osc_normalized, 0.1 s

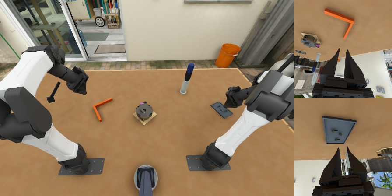R 354 -497 822, 38 45 -81, -75 66 2, 22. L 372 322 944, 32 -38 -87, 78 63 1, 21. Camera -82 -2 1403, 66 -2 -75, -3 -100 0

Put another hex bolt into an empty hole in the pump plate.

[-0.005, -0.006, 0.006, 0.051, -0.064, -0.008, 0.42, 0.000, 0.000, 0.000, 0.000, 0.000, 0.000, 0.45]
